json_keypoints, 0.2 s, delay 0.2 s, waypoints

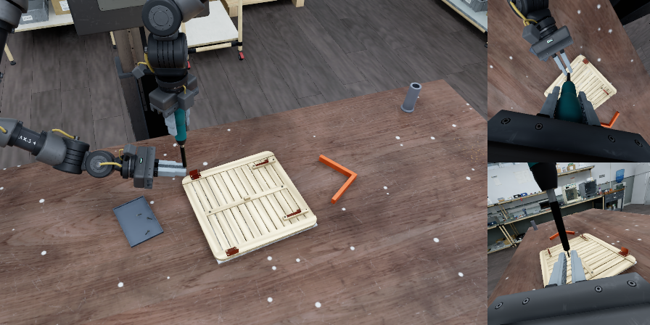R 429 1 153, 26 95 -17, 97 -26 0, 10. L 432 10 315, -1 0 -100, -57 82 0, 34. Base. Camera 1189 -86 1007, -63 22 -74, 32 95 1
{"right": {"points": [398.5, -113.4, 172.8, 415.0, 4.7, 152.7, 443.5, -3.0, 152.7]}, "left": {"points": [432.8, 10.1, 435.1, 416.6, 32.2, 315.2, 447.8, -12.4, 315.1]}, "base": [0.0, 0.0, 0.000]}

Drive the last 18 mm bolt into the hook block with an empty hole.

{"right": {"points": [390.6, -142.8, 172.8, 407.0, -24.7, 152.4, 435.8, -32.5, 152.5]}, "left": {"points": [434.2, 13.3, 448.0, 428.0, 22.3, 328.1, 439.7, 5.5, 327.9]}}
